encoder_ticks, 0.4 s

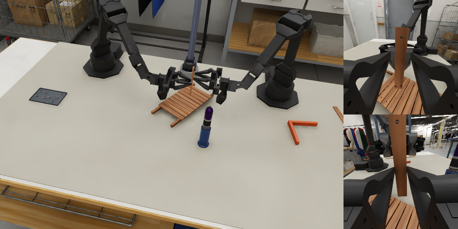R joints 54 23 114 135 56 -151, 288 38 160, 1 100 0, 100 -1 0, 20. L joints 41 8 130 123 64 -146, 288 66 195, 0 -100 0, -100 0 0, 36. Camera 1261 138 887, -72 -12 -69, -21 98 4
2657,2313,3340,3588,2684,328,20,2518,2140,3523,3448,2773,390,36

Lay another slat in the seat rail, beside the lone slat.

2610,2321,3314,3449,2726,461,15,2449,2026,3625,3394,2748,475,35
